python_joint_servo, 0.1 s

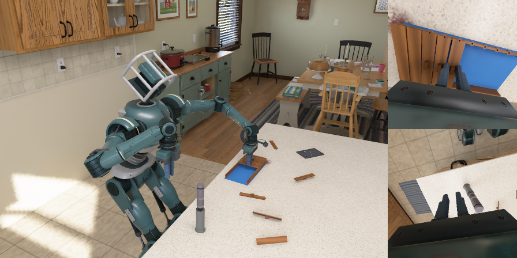R joints 98 69 -69 111 -76 115 -134, 380 -330 299, 0 0 -100, 0 100 0, 17. L joints 84 60 -100 88 -92 76 26, 482 369 43, -1 0 -100, -4 -100 0, 17. Torso joints 336. Base. Camera 1033 -1293 985, -45 80 -39, 87 49 0
right.servo_j([1.710, 1.199, -1.210, 1.937, -1.331, 2.006, -2.345])
right.gripper.move(0.017)
left.servo_j([1.470, 1.051, -1.745, 1.535, -1.614, 1.321, 0.449])
left.gripper.move(0.017)
torso.move(0.336)
base.move(0.000, 0.000, 0.000)

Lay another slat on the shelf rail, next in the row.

left.servo_j([1.494, 1.056, -1.732, 1.542, -1.604, 1.354, 0.448])
